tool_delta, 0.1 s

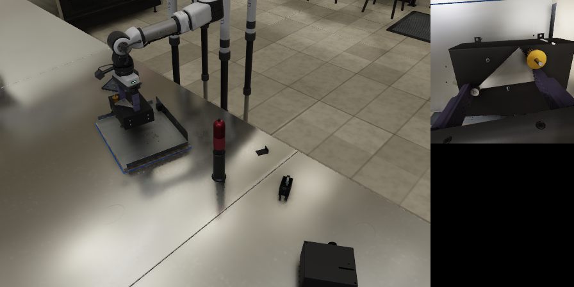R -310 735 1110, -1 100 0, -65 0 76, 88. Base. Camera 856, 0 64 77, 100 0 0

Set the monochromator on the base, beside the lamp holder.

R499499507501499500490 B500500500
